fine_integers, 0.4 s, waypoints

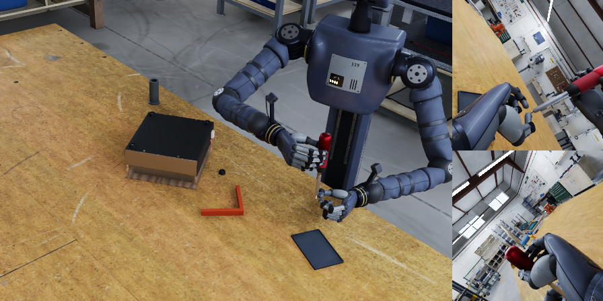R 609 83 314, -23 97 -3, 97 23 4, 23, tips 16 27 124, 22 66 124, 5 63 125, -13 63 121, -28 63 109. L 603 88 148, 44 -89 16, -90 -44 2, 2, tips 18 -34 106, 18 -60 108, 7 -43 75, -10 -40 66, -21 -39 59. Base. Camera 1912 376 1152, -76 -34 -55, -44 89 6
60902,8257,31440,-10342,-13553,-10575,2275,1584,2653,12417,2150,6560,12416,463,6296,12460,-1285,6251,12124,-2792,6332,10943,60266,8837,14833,13985,-8513,16206,210,1766,-3434,10626,1823,-5965,10810,667,-4322,7457,-966,-4038,6597,-2113,-3914,5947,0,0,0

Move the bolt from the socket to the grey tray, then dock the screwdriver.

60879,8246,31506,-10344,-13556,-10578,813,1905,6024,11108,2018,4581,11694,454,5433,12118,-1241,5863,12027,-2781,6397,10945,60671,7940,14994,13988,-8509,16203,213,1766,-3438,10633,1795,-5955,10838,665,-4326,7470,-1023,-4041,6536,-2095,-3923,5896,0,0,-1
